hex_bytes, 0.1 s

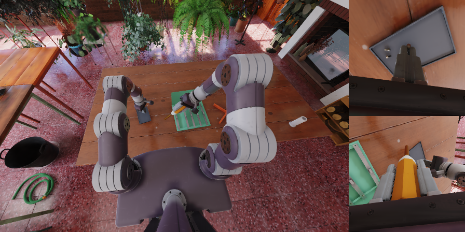R 20 583 376, -64 77 -6, -76 -64 -8, 35. L -245 792 497, 0 100 -1, -34 -1 -94, 2. Base. Camera 1594, 0 87 50, 100 0 0

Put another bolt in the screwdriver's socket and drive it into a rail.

800800800800800800BB6800800800800800800FFF800800800
